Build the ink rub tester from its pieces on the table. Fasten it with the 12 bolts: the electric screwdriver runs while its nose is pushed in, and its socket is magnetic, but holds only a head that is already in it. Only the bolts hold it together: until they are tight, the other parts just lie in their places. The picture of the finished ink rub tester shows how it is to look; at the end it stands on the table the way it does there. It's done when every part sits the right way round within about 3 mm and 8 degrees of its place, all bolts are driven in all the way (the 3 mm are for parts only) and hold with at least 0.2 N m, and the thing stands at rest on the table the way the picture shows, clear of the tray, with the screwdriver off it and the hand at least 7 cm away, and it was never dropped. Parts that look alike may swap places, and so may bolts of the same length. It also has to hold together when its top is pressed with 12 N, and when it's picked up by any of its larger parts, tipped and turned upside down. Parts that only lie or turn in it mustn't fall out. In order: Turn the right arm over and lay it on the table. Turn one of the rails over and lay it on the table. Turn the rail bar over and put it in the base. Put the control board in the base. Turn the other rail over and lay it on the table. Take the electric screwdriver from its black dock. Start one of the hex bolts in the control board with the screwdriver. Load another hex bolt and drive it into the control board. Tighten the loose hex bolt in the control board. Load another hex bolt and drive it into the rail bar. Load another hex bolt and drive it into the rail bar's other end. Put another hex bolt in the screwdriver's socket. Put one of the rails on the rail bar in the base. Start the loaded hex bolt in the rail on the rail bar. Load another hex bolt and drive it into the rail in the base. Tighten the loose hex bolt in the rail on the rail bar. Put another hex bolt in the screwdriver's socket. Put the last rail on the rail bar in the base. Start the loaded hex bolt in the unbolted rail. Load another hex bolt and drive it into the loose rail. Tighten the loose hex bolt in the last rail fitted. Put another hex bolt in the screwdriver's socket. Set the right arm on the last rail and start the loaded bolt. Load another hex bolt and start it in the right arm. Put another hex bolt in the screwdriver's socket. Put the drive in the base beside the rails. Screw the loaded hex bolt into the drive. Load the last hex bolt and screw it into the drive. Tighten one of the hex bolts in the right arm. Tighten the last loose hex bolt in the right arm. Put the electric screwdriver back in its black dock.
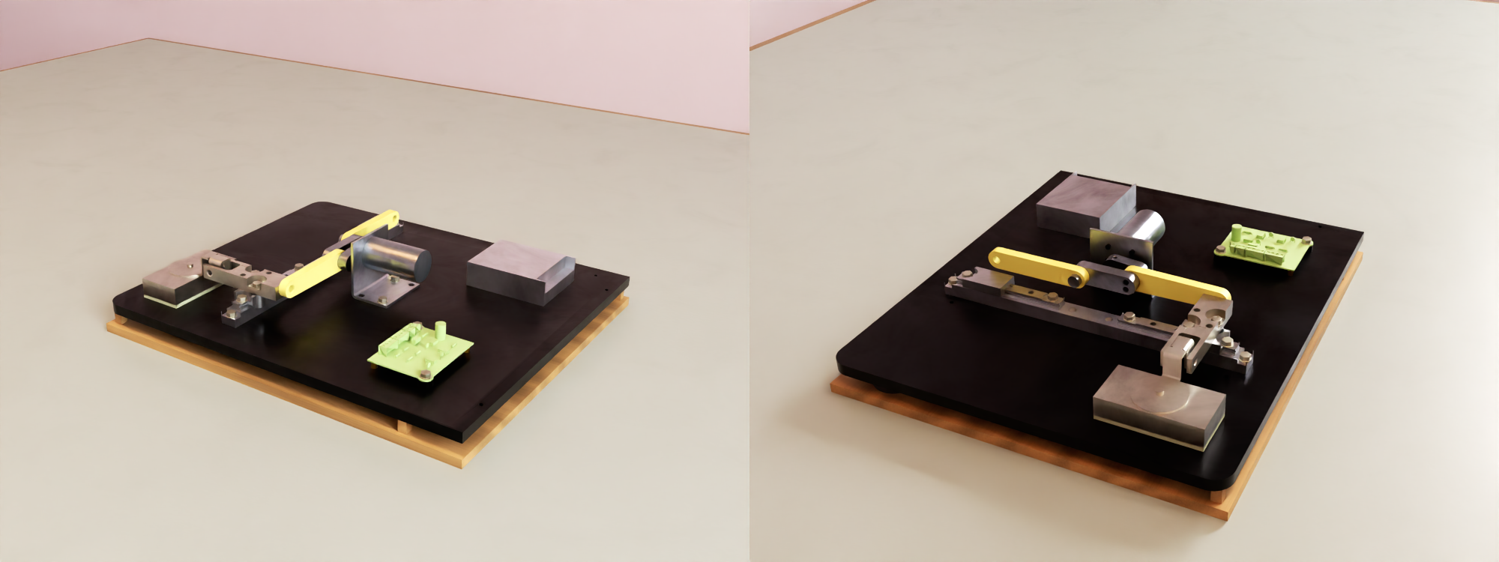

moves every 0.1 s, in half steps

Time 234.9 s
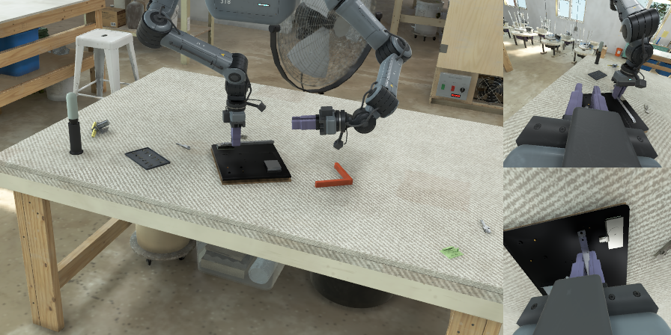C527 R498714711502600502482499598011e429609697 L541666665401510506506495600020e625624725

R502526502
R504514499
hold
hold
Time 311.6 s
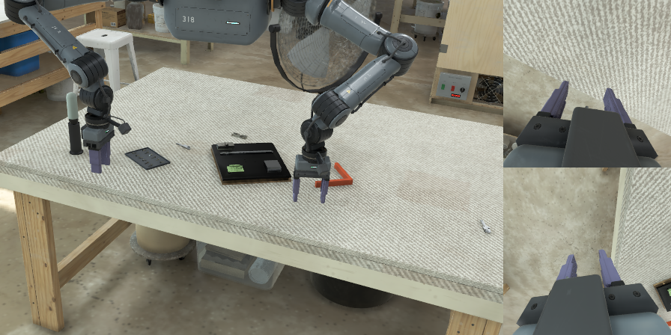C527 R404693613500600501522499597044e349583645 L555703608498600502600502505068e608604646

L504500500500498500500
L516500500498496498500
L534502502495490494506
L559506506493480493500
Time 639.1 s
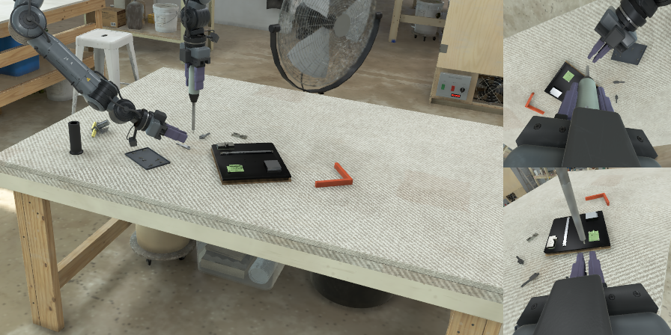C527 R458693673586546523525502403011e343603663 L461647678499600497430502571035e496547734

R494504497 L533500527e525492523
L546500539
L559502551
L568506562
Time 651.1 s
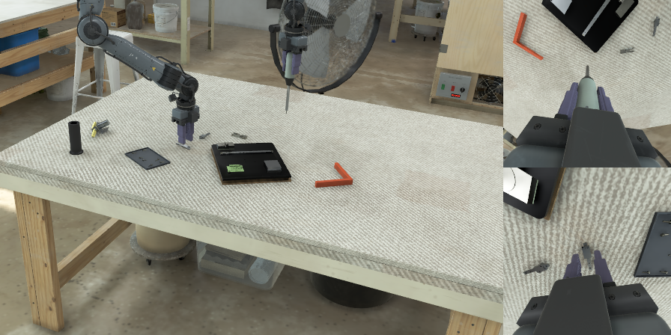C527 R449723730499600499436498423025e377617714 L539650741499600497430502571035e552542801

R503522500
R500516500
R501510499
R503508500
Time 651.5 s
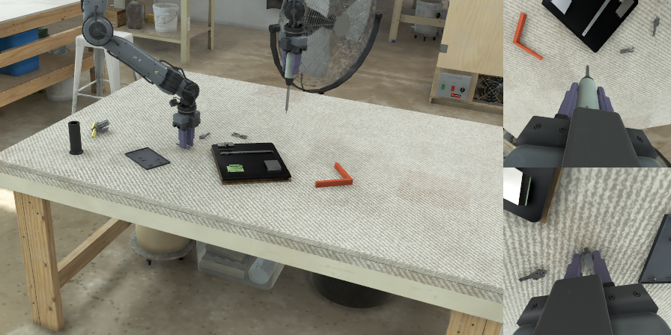C527 R449727730498600499436498423025e380617715 L539650741499600497430502571035e552542801

R500506500
R499504499
R500504497
R500504497
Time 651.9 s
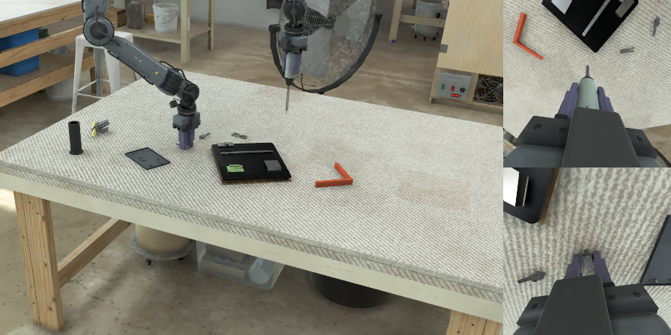C527 R449728729498600499436498423025e381617715 L539650741499600497430502571035e552542801

hold
hold
R500500500499500501475
hold
hold
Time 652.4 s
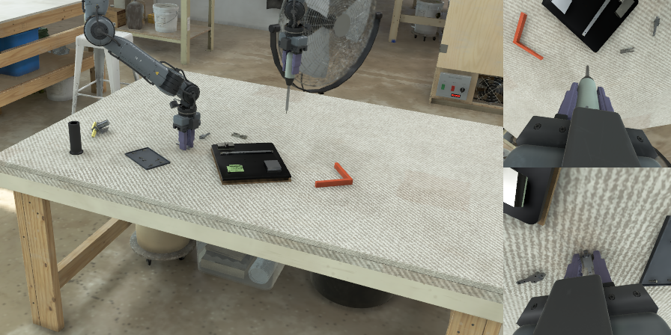C527 R449728729498600498436497423020e381617715 L539650741499600497430502571035e552542801

hold
hold
hold
hold
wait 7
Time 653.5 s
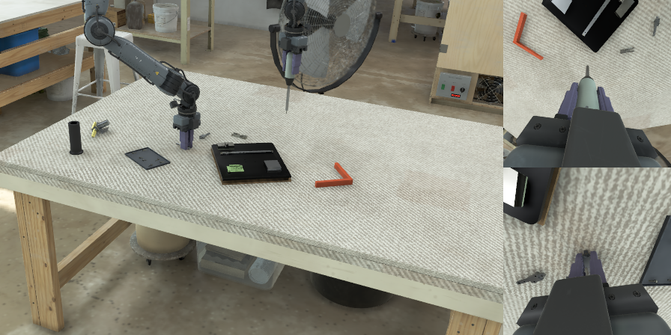C527 R449728729498600498437497423014e381617715 L539650741499600497430502571035e552542801

hold
hold
hold
hold
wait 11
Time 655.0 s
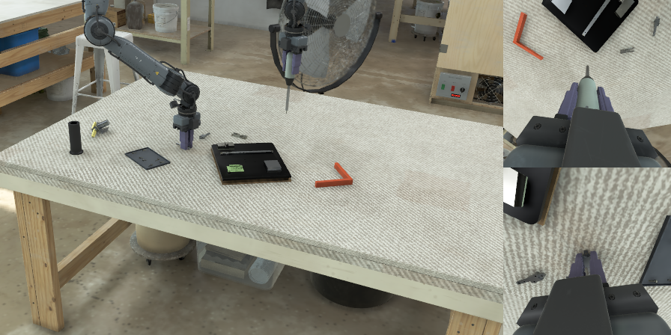C527 R449728729498600498437497423014e381617715 L539650741499600497430502571035e552542801

hold
hold
hold
hold
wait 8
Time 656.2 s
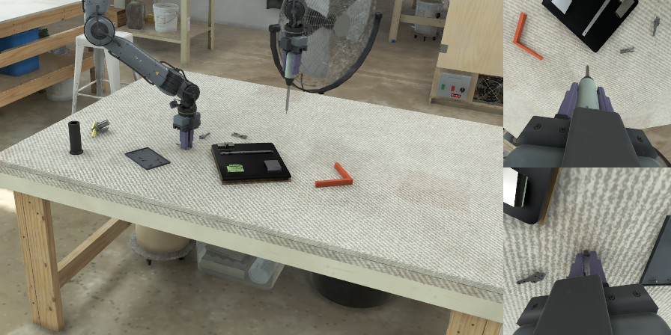C527 R449728729498600498437497423014e381617715 L539650741499600497430502571035e552542801

hold
hold
hold
hold
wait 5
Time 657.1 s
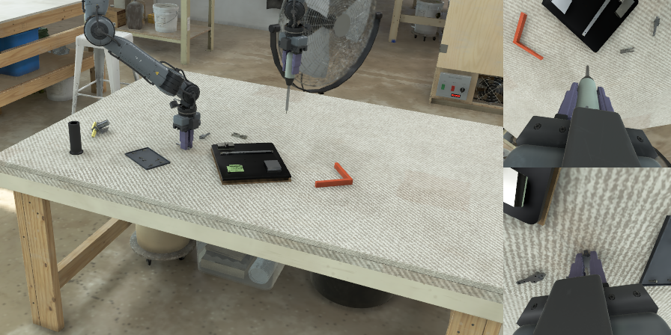C527 R449728729498600498437497423014e381617715 L539650741499600497430502571035e552542801

hold
hold
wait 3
R500496500
R499488499
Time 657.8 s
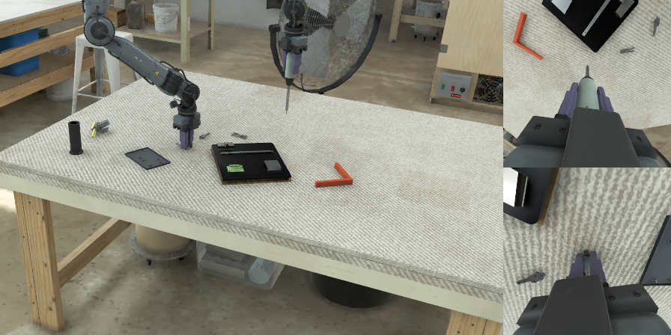C527 R449728729498600498437497423014e381617715 L539650741499600497430502571035e552542801

R497472500
R499456499e477498490
R501442499
R501434499
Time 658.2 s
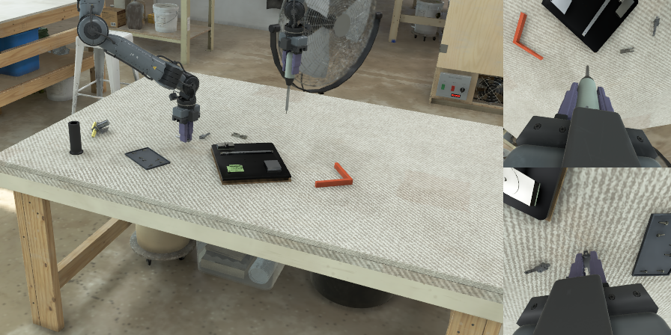C527 R449719729498600498437497423014e376617713 L539650741499600497430502571035e552542801

R500436503
R499444501500500500500
R500458500
R500476500
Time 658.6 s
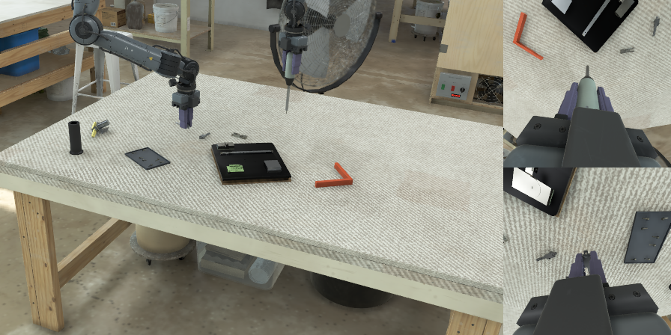C527 R449706729498600498437498423014e370617716 L539650741499600497430502571035e552542801

R501488501
hold
hold
hold
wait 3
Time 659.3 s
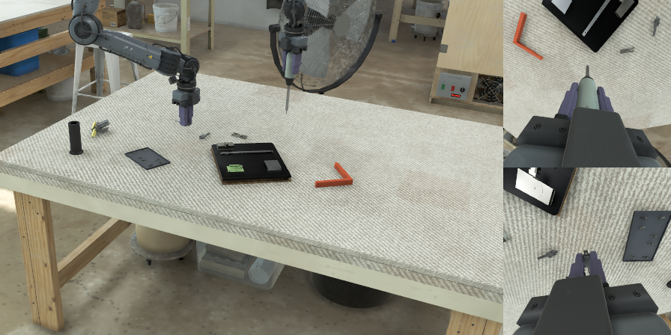C527 R449705729498600498437498423014e369617717 L539650741499600497430502571035e552542801

B505504500
B514512500
B525521501
B535529501
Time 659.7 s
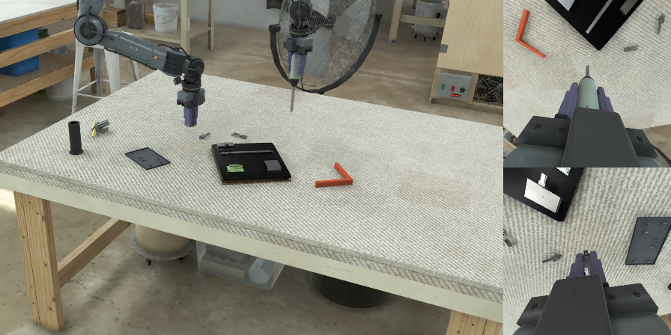C527 R456705728498600498437498423014e377617716 L546650740499600497430502571035e560542800

B542534501
B545537501
B544537502
B540534501
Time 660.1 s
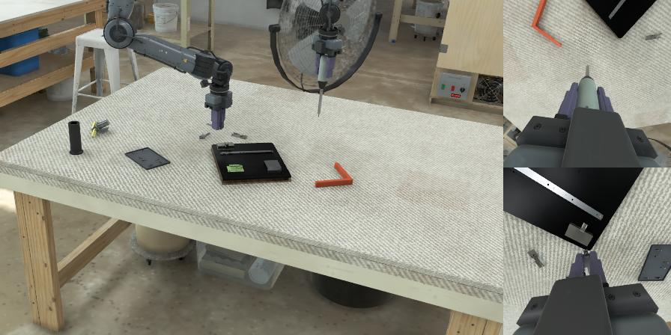C527 R481705725498600498437498422014e402617712 L571650737499600497429502571035e584542797

B533528501
B524520501
B513510500
hold
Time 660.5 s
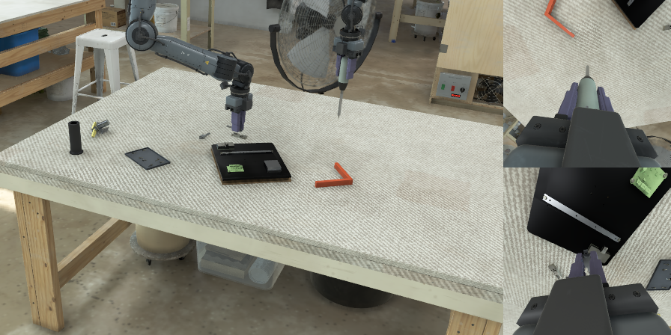C527 R496705723498600498437498422014e416617710 L587649735499600497429502571035e599542795

hold
hold
hold
hold
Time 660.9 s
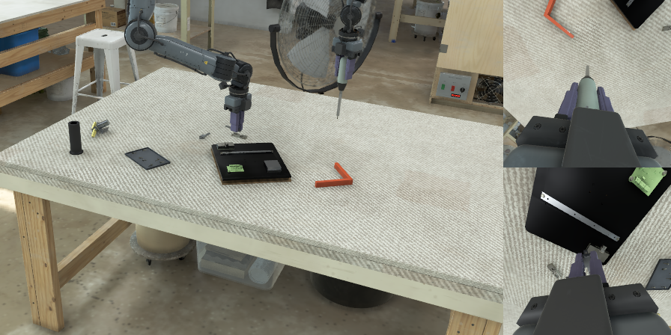C527 R495705723498600498437498422014e416617710 L585650735499600497429502571035e598542795

hold
hold
hold
hold
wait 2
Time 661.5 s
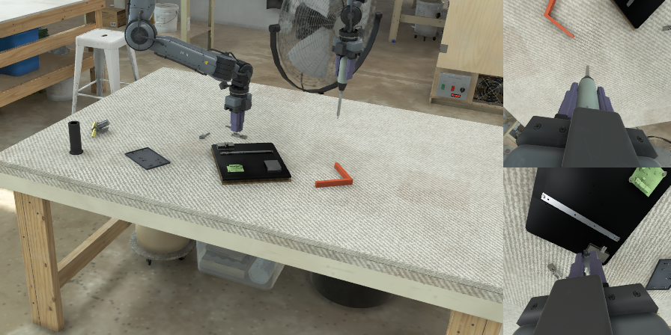C527 R495705723498600498437498422014e416617710 L585650735499600497429502571035e598542795

hold
hold
hold
hold
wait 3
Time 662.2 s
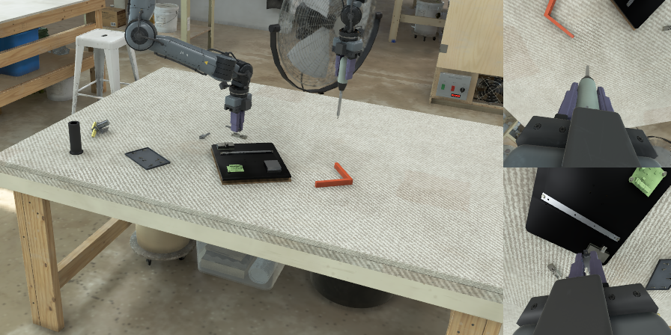C527 R495705723498600498437498422014e416617710 L585650735499600497429502571035e598542795

hold
hold
hold
hold
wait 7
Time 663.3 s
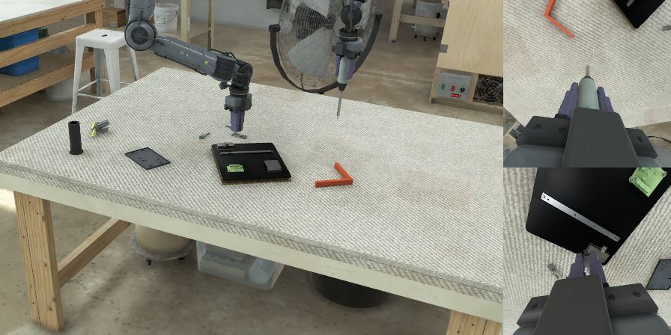C527 R495705723498600498437498422014e416617710 L585650735499600497429502571035e598542795

R504500498500496500500
R510502498500490500500
R521506495500480500500
R535508491500470500500
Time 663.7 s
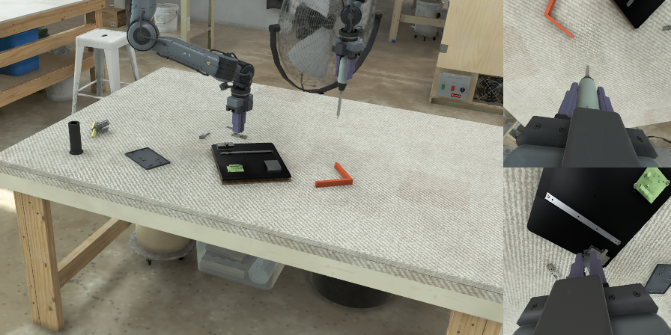C527 R497706722498600498444498417014e419617709 L585650735499600497429502571035e598542795

R549508488500458500500
R559508489503450500500
R560510487503446500500
R560512484500444500500
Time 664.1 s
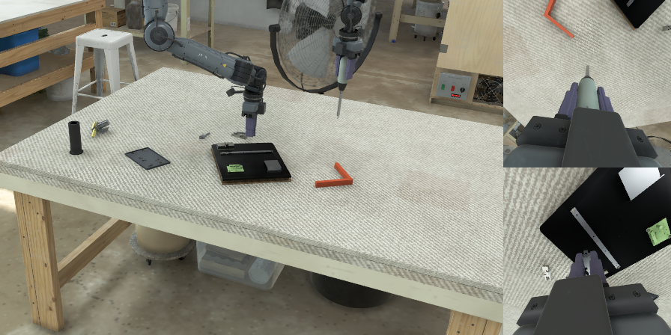C527 R509708719499600499477499403014e434616704 L585650735499600497429502571035e598542795

R557512485500446500500
R555512488501450499500
R542518492501460499500
R527528495500474500500
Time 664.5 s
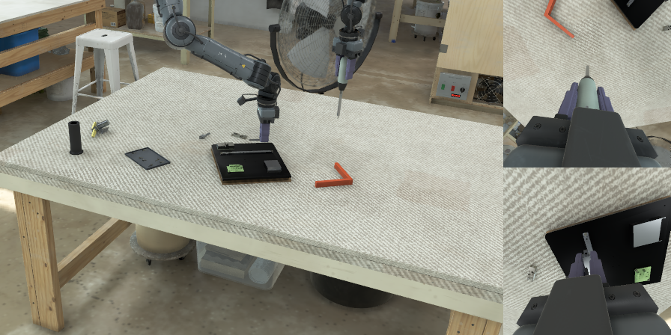C527 R521711716500600499514499401014e449611701 L585650735499600497429502571035e598542795

R514532497500488500500
R504528498
R501516499
R500506500
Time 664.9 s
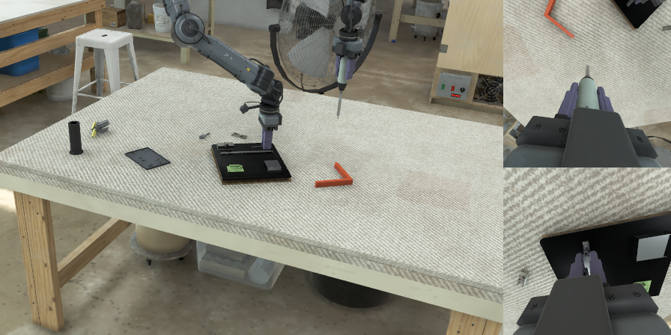C527 R523717716500600499520499402014e454610702 L585650735499600497429502571035e598542795

hold
hold
hold
hold
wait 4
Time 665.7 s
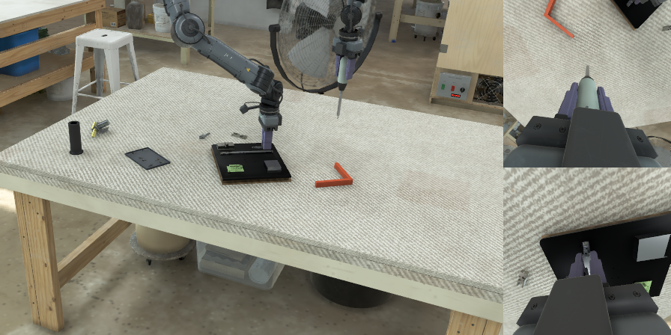C527 R523717716500600499519499402014e454610702 L585650735499600497429502571035e598542795

hold
hold
hold
hold
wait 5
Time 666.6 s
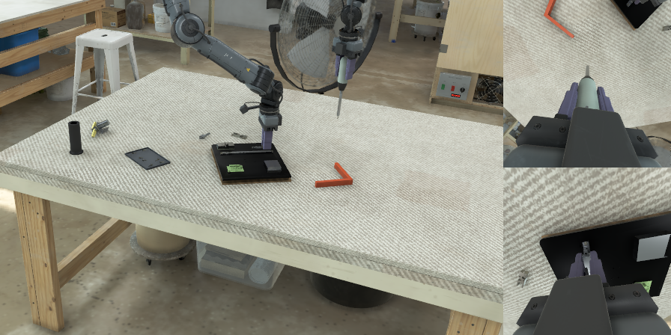C527 R523717715500600499519499402014e454610702 L585650735499600497429502571035e598542795

hold
hold
hold
hold
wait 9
